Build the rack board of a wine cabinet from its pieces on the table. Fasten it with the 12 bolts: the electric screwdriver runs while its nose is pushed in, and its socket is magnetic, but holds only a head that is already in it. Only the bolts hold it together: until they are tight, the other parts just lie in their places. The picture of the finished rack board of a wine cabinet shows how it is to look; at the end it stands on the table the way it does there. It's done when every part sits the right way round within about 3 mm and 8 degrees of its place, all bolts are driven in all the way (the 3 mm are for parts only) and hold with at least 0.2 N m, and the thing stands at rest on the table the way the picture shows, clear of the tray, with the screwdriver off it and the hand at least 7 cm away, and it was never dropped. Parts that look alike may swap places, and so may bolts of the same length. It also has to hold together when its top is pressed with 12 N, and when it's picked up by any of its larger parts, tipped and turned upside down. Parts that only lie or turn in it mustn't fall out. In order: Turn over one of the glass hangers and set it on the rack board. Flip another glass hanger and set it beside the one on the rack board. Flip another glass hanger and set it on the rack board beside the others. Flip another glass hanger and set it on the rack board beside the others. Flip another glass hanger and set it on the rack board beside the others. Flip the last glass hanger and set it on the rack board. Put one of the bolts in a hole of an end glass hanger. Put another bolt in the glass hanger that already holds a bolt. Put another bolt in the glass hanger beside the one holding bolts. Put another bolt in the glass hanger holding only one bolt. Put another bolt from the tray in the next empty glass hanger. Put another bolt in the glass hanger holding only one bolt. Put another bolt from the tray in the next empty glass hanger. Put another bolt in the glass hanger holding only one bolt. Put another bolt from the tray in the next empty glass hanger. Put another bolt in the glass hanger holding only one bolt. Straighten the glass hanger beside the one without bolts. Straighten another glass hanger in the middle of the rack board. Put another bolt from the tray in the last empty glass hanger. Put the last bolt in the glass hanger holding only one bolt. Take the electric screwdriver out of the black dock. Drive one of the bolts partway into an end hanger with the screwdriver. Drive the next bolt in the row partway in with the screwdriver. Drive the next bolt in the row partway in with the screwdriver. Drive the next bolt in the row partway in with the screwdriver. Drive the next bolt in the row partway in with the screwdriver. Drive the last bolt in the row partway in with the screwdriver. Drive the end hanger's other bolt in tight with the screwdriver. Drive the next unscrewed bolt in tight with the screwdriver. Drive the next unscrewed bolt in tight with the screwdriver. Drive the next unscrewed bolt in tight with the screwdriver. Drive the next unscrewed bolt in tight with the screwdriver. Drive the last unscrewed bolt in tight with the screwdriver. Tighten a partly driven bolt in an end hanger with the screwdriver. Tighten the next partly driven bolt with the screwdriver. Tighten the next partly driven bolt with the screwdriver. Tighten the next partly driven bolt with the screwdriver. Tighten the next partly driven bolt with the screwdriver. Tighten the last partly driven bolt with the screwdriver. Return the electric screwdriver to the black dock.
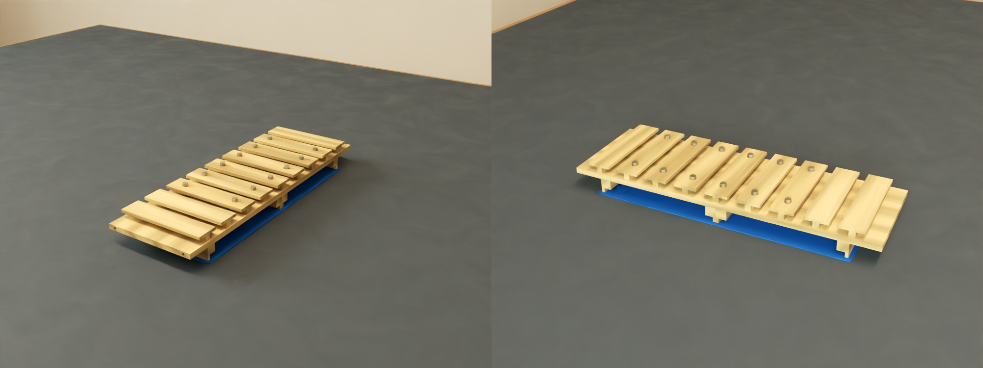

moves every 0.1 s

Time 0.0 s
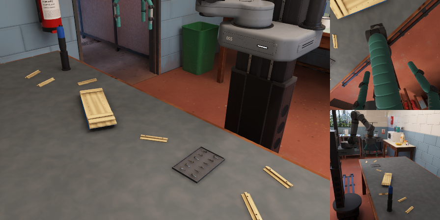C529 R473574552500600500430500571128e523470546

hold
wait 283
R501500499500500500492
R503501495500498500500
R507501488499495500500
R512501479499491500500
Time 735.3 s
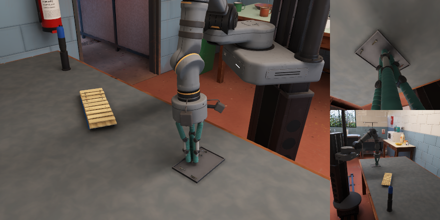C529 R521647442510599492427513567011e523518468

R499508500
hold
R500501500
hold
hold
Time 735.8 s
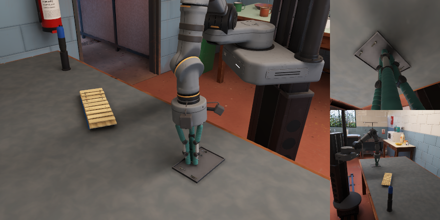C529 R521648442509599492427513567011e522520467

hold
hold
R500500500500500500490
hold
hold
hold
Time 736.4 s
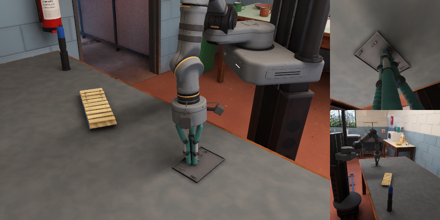C529 R521648442509599492427513567006e522520467

hold
hold
hold
hold
hold
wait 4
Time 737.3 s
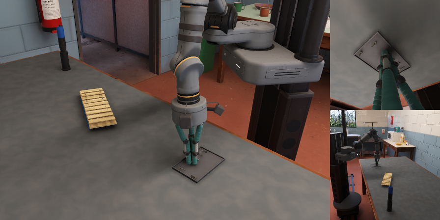C529 R521648442509599492427513567005e522520467

R500500500500500500514
R500500500500500500504
hold
hold
hold
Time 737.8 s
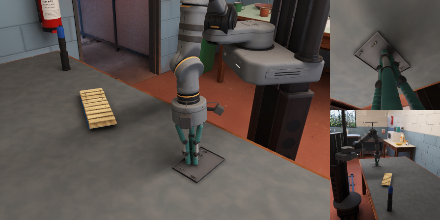C529 R521648442509599492427513567010e522520467

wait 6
R500500500500500500490
hold
hold
hold
hold
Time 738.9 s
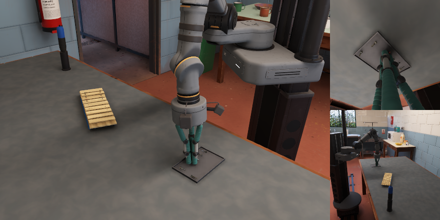C529 R521648442509599492427513567005e522520467

hold
hold
hold
hold
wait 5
R500500500500500500514
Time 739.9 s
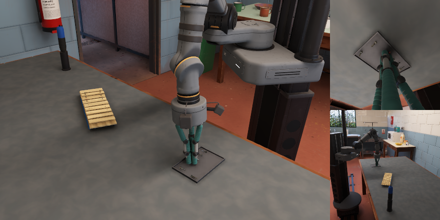C529 R521648442509599492427513567006e522520467

R500500500500500500504
hold
hold
hold
hold
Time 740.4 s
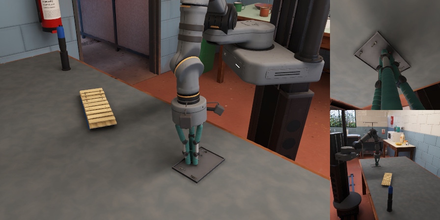C529 R521648442509599492427513567010e522520467

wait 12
R500499500
R499495500
R500489500
R502478501
R502470501
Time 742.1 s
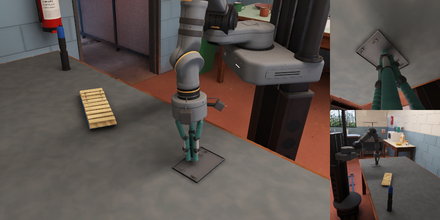C529 R521643442510599491427513567010e523515469

R501470501499501500500
R500476501
R500487501
hold
hold
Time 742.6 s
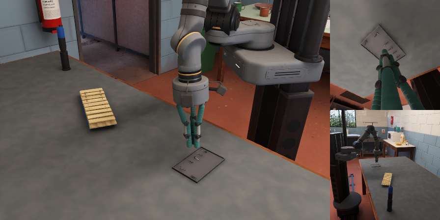C529 R521633442509599490428514568010e526507474

hold
hold
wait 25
R500503500
R500509498
R499516498501500499500
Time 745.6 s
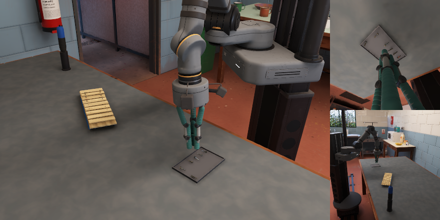C529 R521635442509599490428513568010e525509473

R500522498
R500524498500501500500
R499520500
R498514500
R499507501
